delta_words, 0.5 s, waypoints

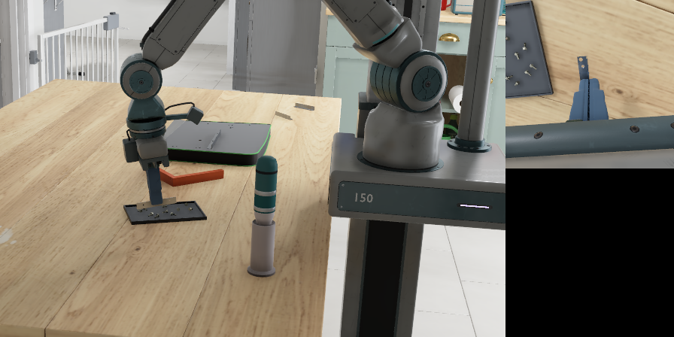R -152 501 1438, 12 99 7, 27 3 -96, 0. Base. Camera 581, 1 29 96, 100 -4 0

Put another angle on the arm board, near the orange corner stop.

R left 4 up 15 away 188 tipaway 2 cw 10 open 1 B500500500
